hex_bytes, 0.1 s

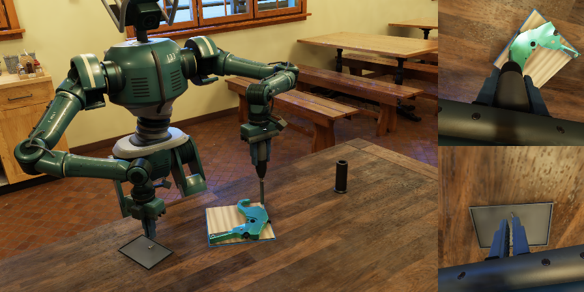R -258 690 978, 0 100 0, 85 0 -52, 7. L 91 528 1103, 0 100 0, -87 0 -49, 36. Base. Camera 740, -3 39 92, 100 7 0

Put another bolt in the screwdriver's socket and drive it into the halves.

800800800800800800EC77FF80081A800800800FEF800800800
